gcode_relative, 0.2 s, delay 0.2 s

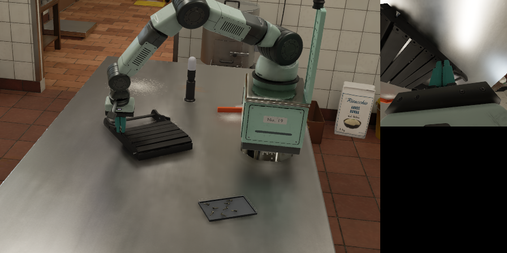R 518 75 64, 3 -30 -95, 99 11 0, 6. Camera 143 1740 874, 7 -90 -42, -99 -11 6

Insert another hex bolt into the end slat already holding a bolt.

G91 G1 X-0.4 Y-0.9 Z-1.0 A0.0 B0.0 C0.0 S4.9
